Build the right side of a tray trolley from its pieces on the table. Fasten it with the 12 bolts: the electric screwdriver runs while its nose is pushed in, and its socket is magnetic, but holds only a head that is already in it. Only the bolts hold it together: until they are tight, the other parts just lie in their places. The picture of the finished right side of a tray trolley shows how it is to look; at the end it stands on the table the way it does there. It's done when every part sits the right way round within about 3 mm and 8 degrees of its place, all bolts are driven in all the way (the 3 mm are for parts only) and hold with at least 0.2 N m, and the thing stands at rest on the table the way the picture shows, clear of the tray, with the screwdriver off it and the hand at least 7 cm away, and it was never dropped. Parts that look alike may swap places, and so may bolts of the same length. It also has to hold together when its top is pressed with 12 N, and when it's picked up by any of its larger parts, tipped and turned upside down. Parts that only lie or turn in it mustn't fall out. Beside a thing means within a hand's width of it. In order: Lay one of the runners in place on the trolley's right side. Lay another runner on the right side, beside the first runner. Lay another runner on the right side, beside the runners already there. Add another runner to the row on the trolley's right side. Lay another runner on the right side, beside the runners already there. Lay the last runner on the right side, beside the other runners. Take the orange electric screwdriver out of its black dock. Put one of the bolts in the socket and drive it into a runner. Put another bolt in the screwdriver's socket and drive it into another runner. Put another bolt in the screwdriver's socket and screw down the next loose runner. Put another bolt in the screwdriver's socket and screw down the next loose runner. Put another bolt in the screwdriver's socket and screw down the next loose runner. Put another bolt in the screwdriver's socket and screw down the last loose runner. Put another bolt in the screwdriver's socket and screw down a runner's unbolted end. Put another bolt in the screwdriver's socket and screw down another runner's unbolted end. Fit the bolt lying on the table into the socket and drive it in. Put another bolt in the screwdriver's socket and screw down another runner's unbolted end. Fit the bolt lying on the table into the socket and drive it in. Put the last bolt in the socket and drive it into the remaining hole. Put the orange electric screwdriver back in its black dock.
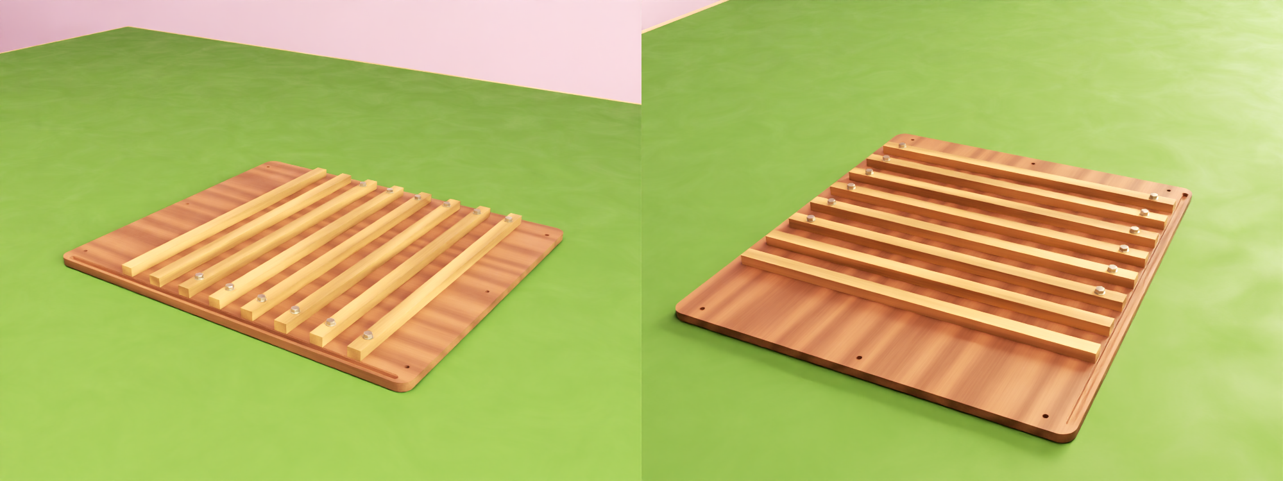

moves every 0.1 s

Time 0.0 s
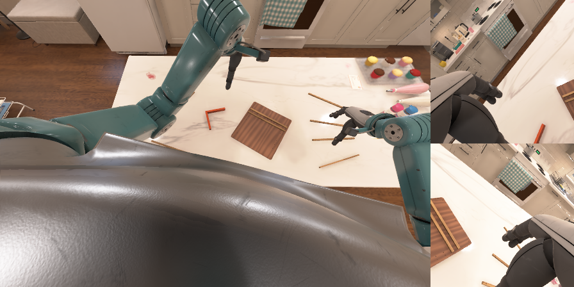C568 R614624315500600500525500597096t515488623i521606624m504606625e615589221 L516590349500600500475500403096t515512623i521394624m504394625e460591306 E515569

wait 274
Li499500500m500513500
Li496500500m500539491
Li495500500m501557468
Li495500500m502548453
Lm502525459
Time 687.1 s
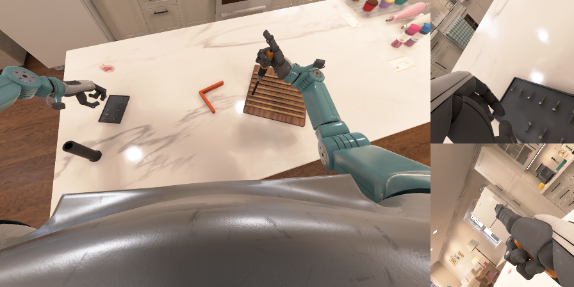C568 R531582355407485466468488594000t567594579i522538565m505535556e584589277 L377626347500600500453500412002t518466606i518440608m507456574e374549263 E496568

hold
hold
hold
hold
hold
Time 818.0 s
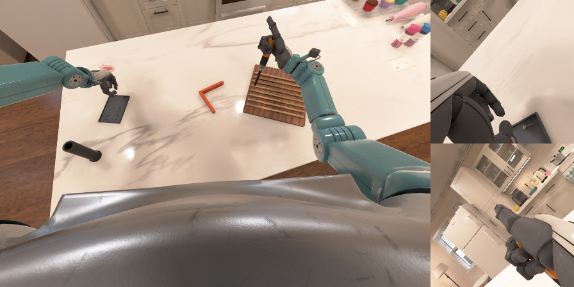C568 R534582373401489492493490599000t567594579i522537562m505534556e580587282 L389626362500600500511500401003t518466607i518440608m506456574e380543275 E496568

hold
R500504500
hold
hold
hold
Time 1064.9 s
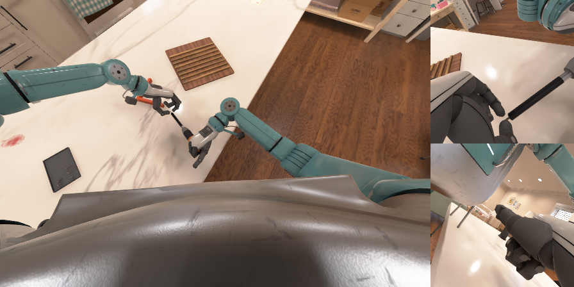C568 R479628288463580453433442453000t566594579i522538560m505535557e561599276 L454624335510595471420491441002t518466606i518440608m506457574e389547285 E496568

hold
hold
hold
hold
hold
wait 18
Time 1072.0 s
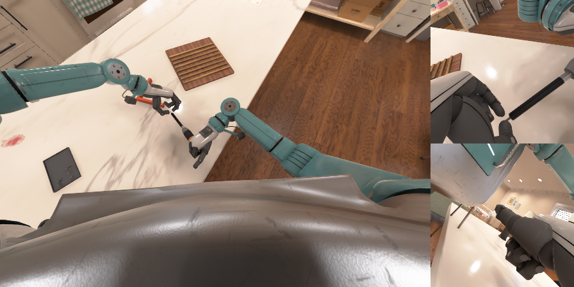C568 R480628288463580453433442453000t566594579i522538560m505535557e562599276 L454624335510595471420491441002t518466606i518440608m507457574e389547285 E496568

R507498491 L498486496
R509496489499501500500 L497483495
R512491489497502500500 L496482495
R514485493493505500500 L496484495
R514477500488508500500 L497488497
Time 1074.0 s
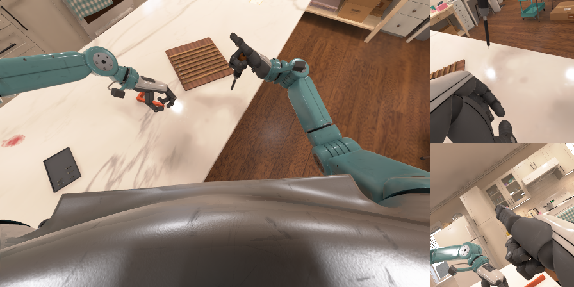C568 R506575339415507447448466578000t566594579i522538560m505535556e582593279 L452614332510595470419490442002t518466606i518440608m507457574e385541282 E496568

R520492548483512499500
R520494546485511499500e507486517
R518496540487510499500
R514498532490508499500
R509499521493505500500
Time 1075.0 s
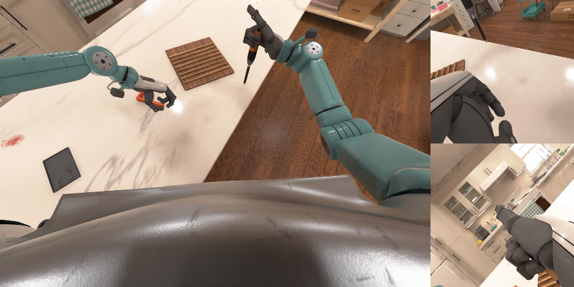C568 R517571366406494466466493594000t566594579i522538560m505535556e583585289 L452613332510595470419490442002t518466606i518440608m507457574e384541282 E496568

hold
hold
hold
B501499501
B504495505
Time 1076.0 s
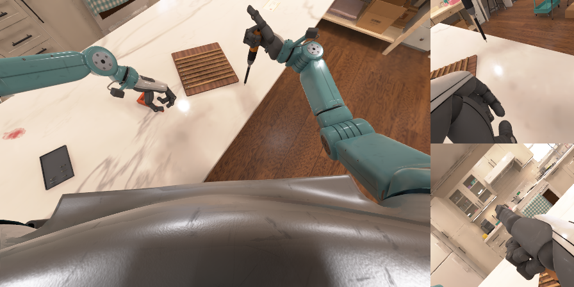C568 R518573369406495466466494594000t566594579i522538560m505535556e584586292 L453615335510595471419490442002t518466606i518440608m507457574e385542285 E496568

B540458547
B543455550
R500500501 B545453552
B546453553
B545455551
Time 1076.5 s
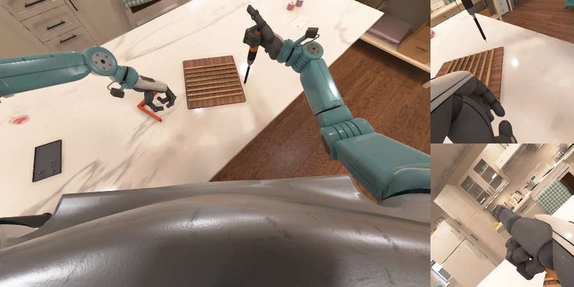C568 R522574368407494465465494593000t566594579i522538560m505535556e588587288 L457616334510595471420490441002t518466606i518440608m507457574e389543283 E496568

B542457548
B538461544
B533465539
B527471533
B521477525
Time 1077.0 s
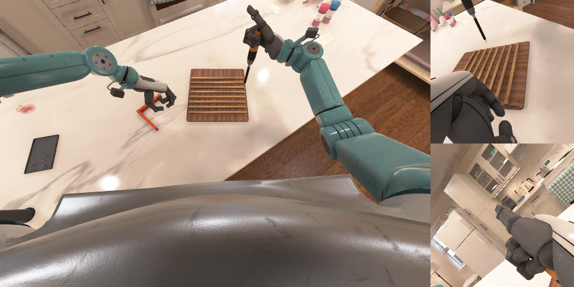C568 R517572365406494466466494594000t566594579i522538560m505535556e582585286 L452614332510595470419490442002t518466606i518440608m507457574e383542282 E496568

B514485517
B507493509
hold
hold
hold
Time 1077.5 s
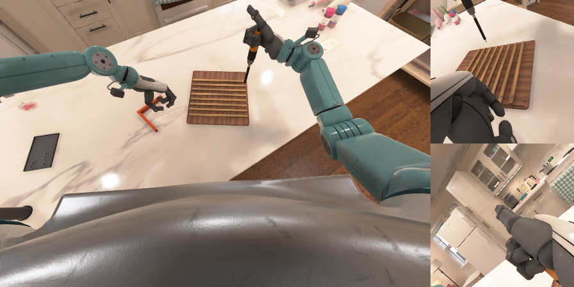C568 R520571364406495467468494594000t566594579i522538560m505535556e586585286 L454613331509595470418490443002t518466606i518440608m507457574e386541282 E496568

hold
hold
hold
hold
hold
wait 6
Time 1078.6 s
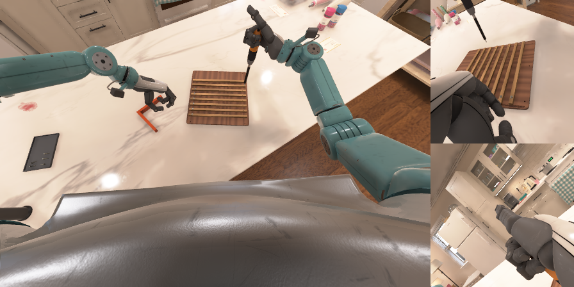C568 R520571363406494467468494594000t566594579i522538560m505535556e585585286 L454613331509595470418490443002t518466606i518440608m507457574e386541282 E496568

hold
hold
hold
hold
hold
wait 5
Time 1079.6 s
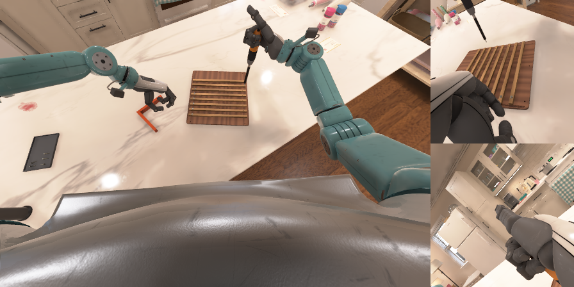C568 R520571363406494467468494594000t566594579i522538560m505535556e585585286 L454613331509595470418490443002t518466606i518440608m507457574e386541282 E496568

hold
hold
hold
hold
hold
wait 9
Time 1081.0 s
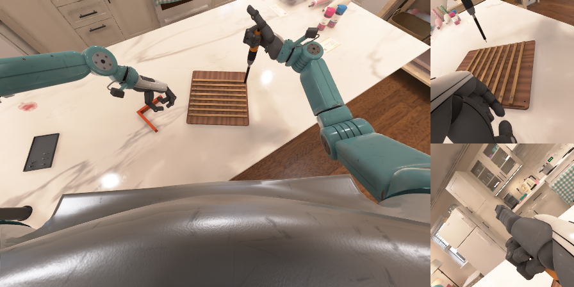C568 R520571363406494467468494594000t566594579i522538560m505535556e585585286 L454613331509595470418490443002t518466606i518440608m507457574e386541282 E496568

hold
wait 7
R500501500
R499504500
R499508500
R499512500
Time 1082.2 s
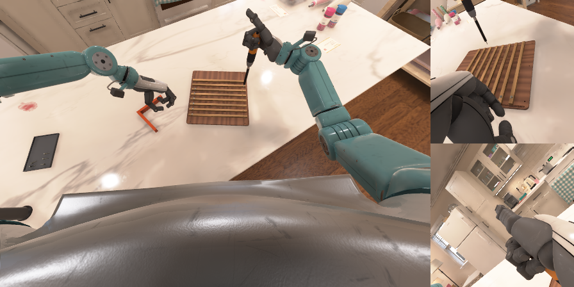C568 R520574363406494467468494594000t566594579i522538560m505535556e585585286 L454613331509595470418490443002t518466606i518440608m507457574e386541282 E496568

R498512500
R498509500
R499504500
hold
R500500500
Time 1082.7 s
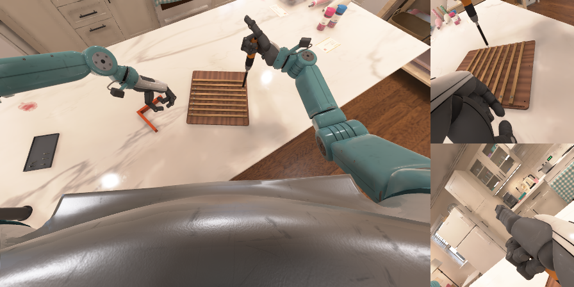C568 R519577364406494467468494594000t566594579i522538560m505535556e583586286 L454613331509595470418490443002t518466606i518440608m507457574e386541282 E496568

hold
hold
hold
hold
hold
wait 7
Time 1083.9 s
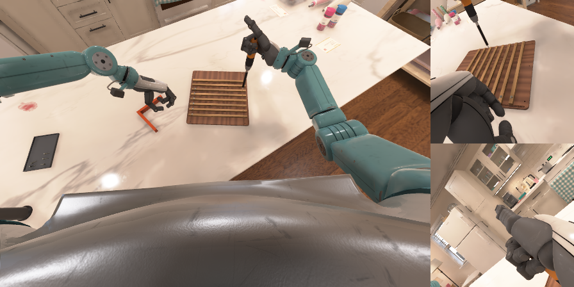C568 R519577364406494467468494594000t566594579i522538560m505535556e583586286 L454613331509595470418490443002t518466606i518440608m507457574e386541282 E496568

hold
hold
hold
hold
hold
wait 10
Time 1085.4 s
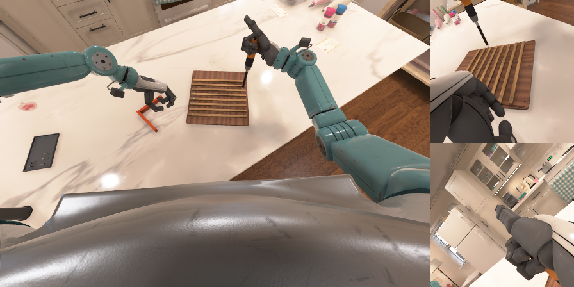C568 R519577364406494467468494594000t566594579i522538560m505535556e583586286 L454613331509595470418490443002t518466606i518440608m507457574e386541282 E496568

hold
hold
hold
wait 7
R500501500
R499502499
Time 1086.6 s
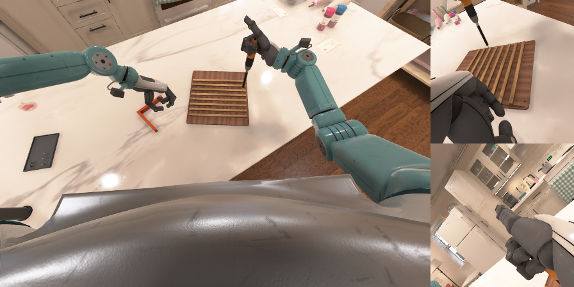C568 R519578364406495467468494594000t566594579i522538560m505535556e583586286 L454613331509595470418490443002t518466606i518440608m507457574e386541282 E496568

R499502499
R500501500
R501501500
R500502500
R500503500
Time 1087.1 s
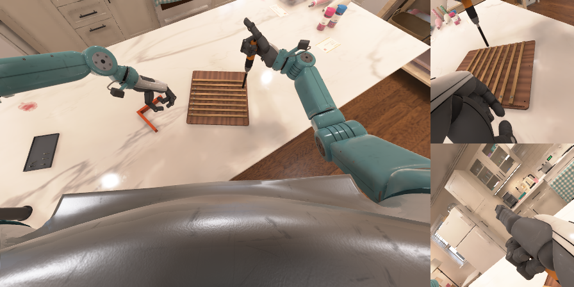C568 R519579363406494467468494594000t566594579i522538560m505535556e583586285 L454613331509595470418490443002t518466606i518440608m507457574e386541282 E496568

R500502500
R500501500
R500502500
hold
hold
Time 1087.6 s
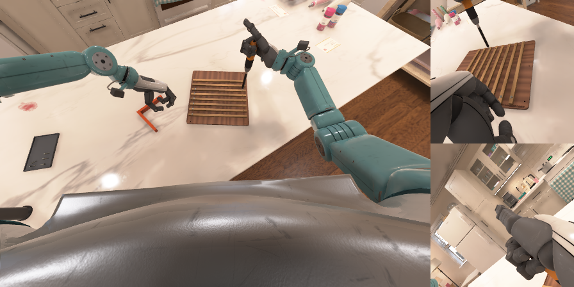C568 R517581363406495466467493594000t566594579i522538560m505535556e581588286 L453614330510595470419490442002t518466606i518440608m507457574e385542281 E496568

hold
hold
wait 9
R501499500
R501497500
R501496500
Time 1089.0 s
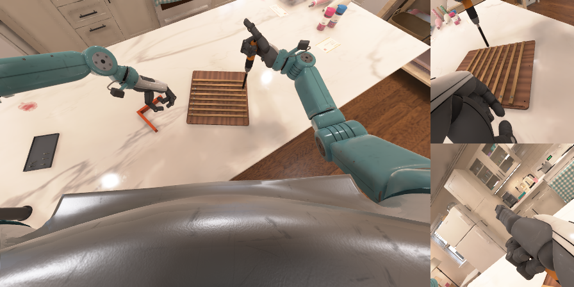C568 R519579363406495467468494594000t566594579i522538560m505535556e583586285 L454613331509595470418490443002t518466606i518440608m507457574e386541282 E496568

hold
hold
R500500500
R500501500
R500502500
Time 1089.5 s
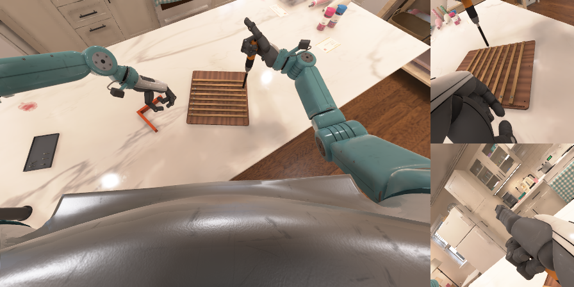C568 R519579363406495467468494594000t566595579i522538560m505535556e583586285 L454613331509595470418490443002t518466606i518440608m507457574e386541282 E496568

hold
R500502500
hold
R500502500
hold
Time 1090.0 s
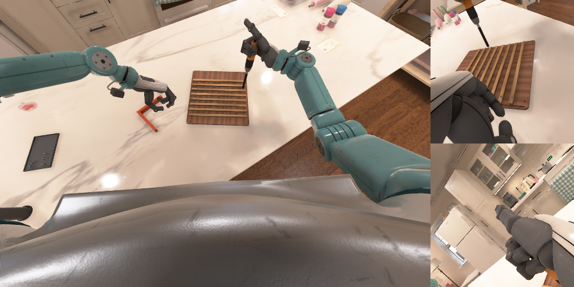C568 R517581363406495466467493594000t566594579i522538560m505535556e581588286 L453614330510595470419490442002t518466606i518440608m507457574e385542280 E496568

hold
hold
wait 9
R500501500
R499499500
R499497500
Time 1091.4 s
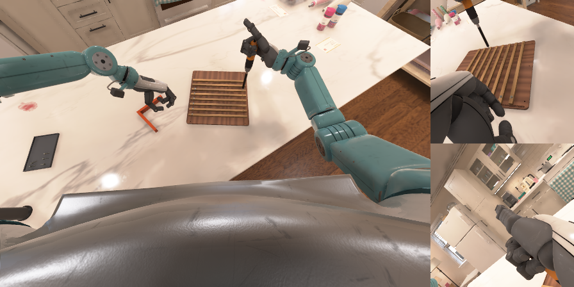C568 R519579364406495467468494594000t566595579i522538560m505535556e583586286 L454613331509595470418490443002t518466606i518440608m507457574e386541282 E496568

hold
R500497500
hold
R500499500
R500501500
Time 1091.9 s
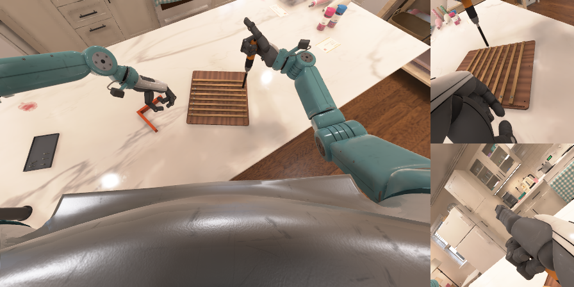C568 R519579364406495467468494594000t566595579i522538560m505535556e583586285 L454613331509595470418490443002t518466606i518440608m507457574e386541282 E496568

R500502500
R500502500
R500502500
hold
R500501499
